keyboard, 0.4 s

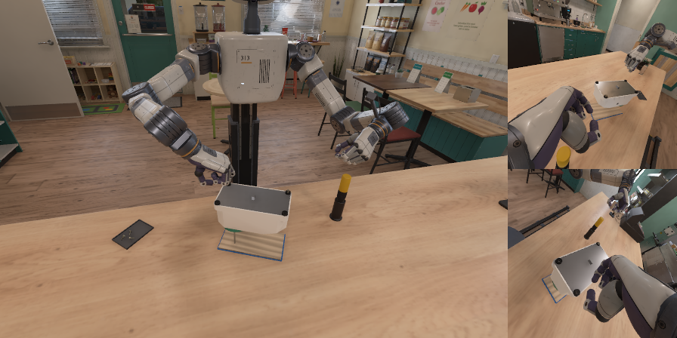R -95 426 564, 0 100 0, 97 0 25, 6, tips 18 32 106, 18 62 108, 6 43 74, -10 40 66, -21 39 60. L 273 402 711, -73 64 21, 27 0 96, 6, tips 18 -32 106, 18 -62 107, 6 -43 74, -10 -40 66, -21 -39 59. Base. Camera 687, 1 55 84, 100 -2 0

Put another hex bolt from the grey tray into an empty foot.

R> x1 B 0 -33 0.0
